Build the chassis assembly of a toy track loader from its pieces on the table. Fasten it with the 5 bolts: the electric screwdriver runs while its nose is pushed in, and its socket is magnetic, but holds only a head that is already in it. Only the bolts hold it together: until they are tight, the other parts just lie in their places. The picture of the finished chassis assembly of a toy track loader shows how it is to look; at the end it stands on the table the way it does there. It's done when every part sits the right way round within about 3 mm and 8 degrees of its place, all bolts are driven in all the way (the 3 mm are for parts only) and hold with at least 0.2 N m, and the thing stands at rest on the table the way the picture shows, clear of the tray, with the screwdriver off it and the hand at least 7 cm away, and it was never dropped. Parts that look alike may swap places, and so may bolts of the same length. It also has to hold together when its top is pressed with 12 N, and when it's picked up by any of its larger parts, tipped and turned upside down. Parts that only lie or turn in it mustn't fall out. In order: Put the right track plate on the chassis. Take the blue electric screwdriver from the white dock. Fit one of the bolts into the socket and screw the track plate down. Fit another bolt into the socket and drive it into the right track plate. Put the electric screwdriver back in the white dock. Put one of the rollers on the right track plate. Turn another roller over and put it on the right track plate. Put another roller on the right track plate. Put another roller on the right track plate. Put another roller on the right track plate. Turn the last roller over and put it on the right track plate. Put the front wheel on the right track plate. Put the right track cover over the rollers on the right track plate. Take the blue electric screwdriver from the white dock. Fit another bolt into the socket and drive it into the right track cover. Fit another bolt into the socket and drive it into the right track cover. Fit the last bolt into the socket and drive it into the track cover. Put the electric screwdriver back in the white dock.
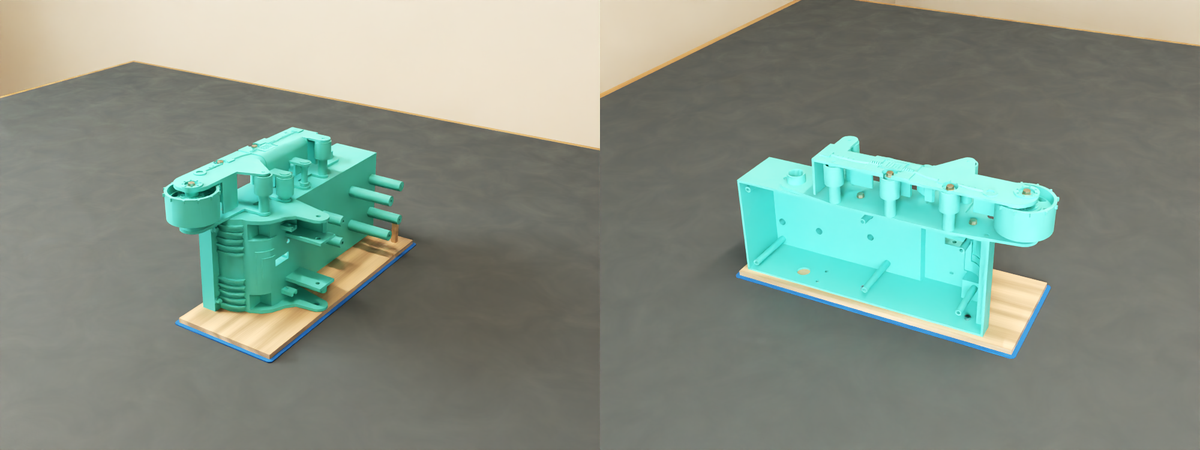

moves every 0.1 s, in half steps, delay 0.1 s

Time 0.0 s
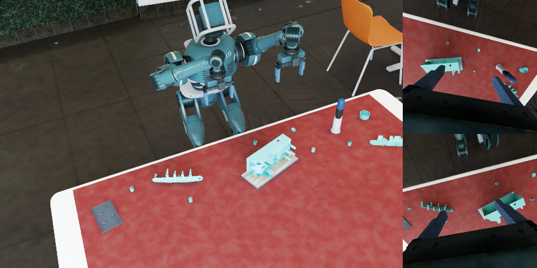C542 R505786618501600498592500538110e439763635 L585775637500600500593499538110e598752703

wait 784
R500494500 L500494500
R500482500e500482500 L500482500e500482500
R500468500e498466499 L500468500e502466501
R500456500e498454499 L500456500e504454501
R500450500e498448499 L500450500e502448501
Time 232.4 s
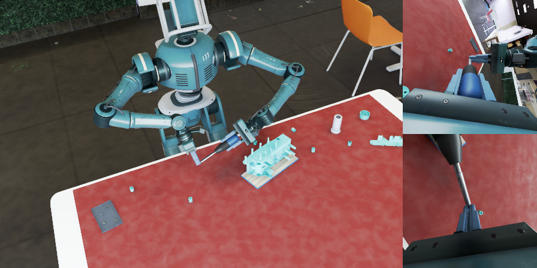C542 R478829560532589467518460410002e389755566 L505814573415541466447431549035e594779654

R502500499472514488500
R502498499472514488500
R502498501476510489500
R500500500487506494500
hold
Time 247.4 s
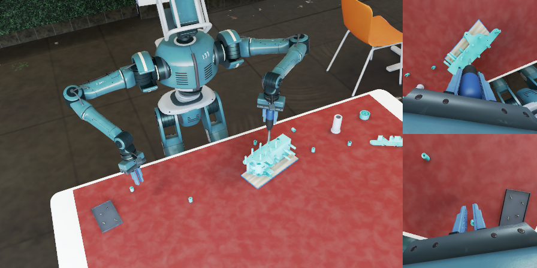C542 R406840543512598481436493424014e348758603 L559801593499600499405499532035e598744658

R400538463521538508500 L498504499
R402540464520536510500 L498502499
R409546468518534509500
R418554474516532509500 L500500500
R437556482512526508500e526508462
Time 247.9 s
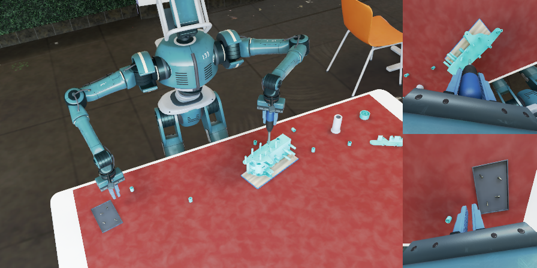C542 R382850535503600496416500445011e351759598 L558803593499600499405500532035e598745657

R458552486507518506500
R478538490
R490526497
R496512499500502500500
hold
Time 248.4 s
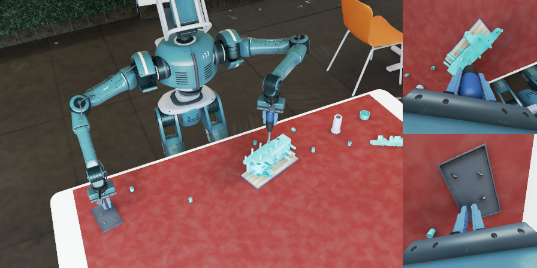C542 R372862532499600502409500458011e356762591 L558803593499600499405500532035e598744657

R500500500500500500500
hold
hold
hold
hold
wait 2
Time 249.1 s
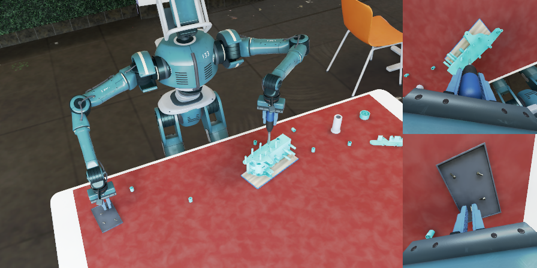C542 R372862532499600502409500458011e356762591 L558803593499600499405500532035e598744657

hold
hold
hold
hold
hold
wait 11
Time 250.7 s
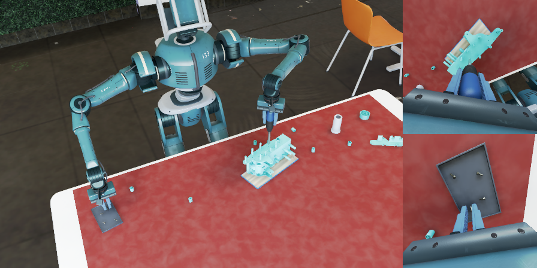C542 R372862532499600502409500458011e356762591 L558803593499600499405500532035e598744657

hold
hold
hold
hold
hold
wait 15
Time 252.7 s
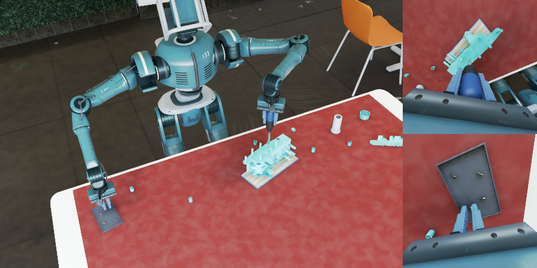C542 R372862532499600502409500458011e356762591 L558803593499600499405500532035e598744657

hold
hold
hold
hold
hold
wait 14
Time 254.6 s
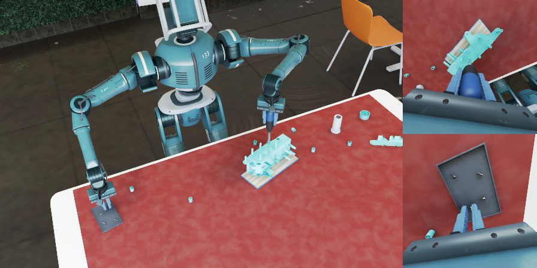C542 R372862532499600502409500458011e356762591 L558803593499600499405500532035e598744657

L498504501
L497510503
L497510503
L499508502
L499506502
L501506502
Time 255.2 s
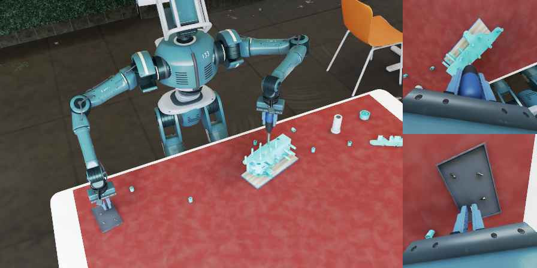C542 R372862532499600502409500458011e356762591 L558805593499600499405500532035e598745658

hold
L500502500
hold
L501500498
L500498500
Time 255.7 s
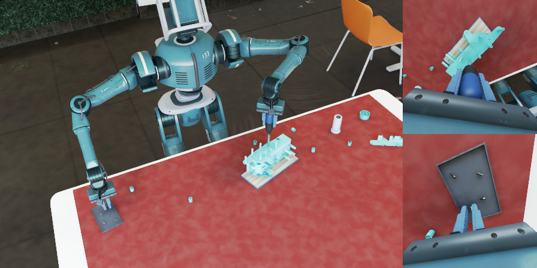C542 R372862532499600502409500458011e356762591 L558806593499600499405500532035e598746658

hold
L498498499
L498500499
hold
L500500500
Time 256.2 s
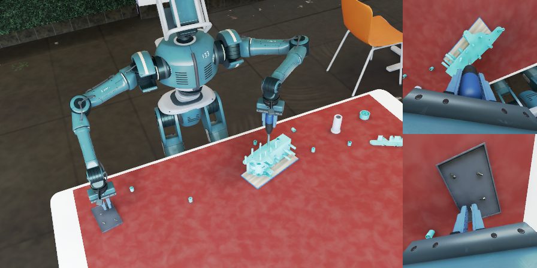C542 R372862532499600502409500458011e356762591 L558806593499600499405500532035e598746657

hold
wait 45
L500500500
L500504500
L500506500
L500506500
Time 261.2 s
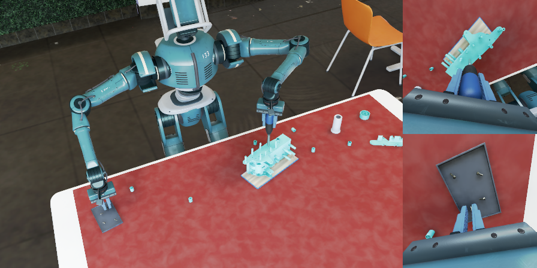C542 R372862532499600502409500458011e356762591 L558807593499600499405500532035e598746657

L498508499
L498510499
L500510500
L500508500
L500508500
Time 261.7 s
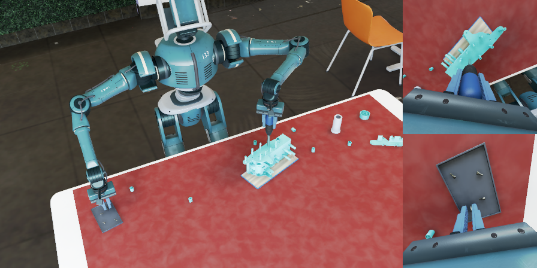C542 R372862532499600502409500458011e356762591 L558808593500600499405500532035e598747657

L500510500
hold
hold
hold
L500510500
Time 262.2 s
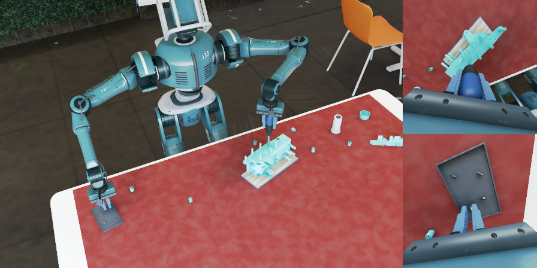C542 R372862532499600502409500458011e356762591 L558809593500600499405500532035e598747657

hold
hold
hold
L500510500
hold
